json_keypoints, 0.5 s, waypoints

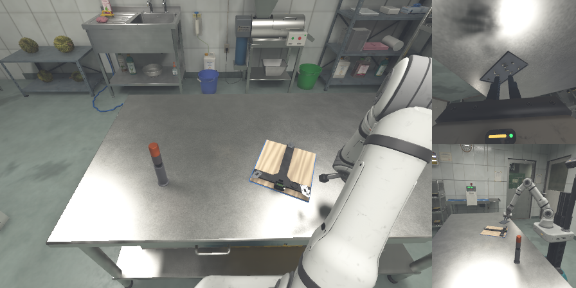R 452 -373 74, 9 -56 -82, 99 -5 14, 17. Base. Head 0 43. Camera 6 151 731, 73 1 -69, 1 -100 0
{"arm": {"points": [440.6, -305.5, 172.2, 433.7, -371.9, 70.8, 470.3, -373.6, 76.2]}, "base": [0.0, 0.0, 0.000], "head": [0.008, 0.756]}

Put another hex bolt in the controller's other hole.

{"arm": {"points": [418.2, -374.9, 110.4, 418.8, -479.1, 48.1, 455.3, -472.8, 48.9]}, "base": [-0.1, 0.0, 0.000]}
